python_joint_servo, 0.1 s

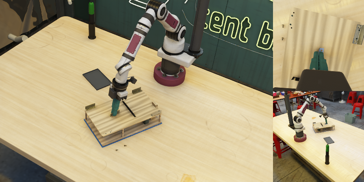R joints 4 39 97 -15 40 11, 469 -44 84, 17 -6 -98, -36 -93 0, 0. Camera 1498 624 1301, -66 -36 -66, -52 85 5
arm.servo_j([0.069, 0.684, 1.687, -0.266, 0.696, 0.195])
arm.gripper.move(0.000)

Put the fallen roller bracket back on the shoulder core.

arm.servo_j([0.069, 0.672, 1.686, -0.269, 0.711, 0.188])
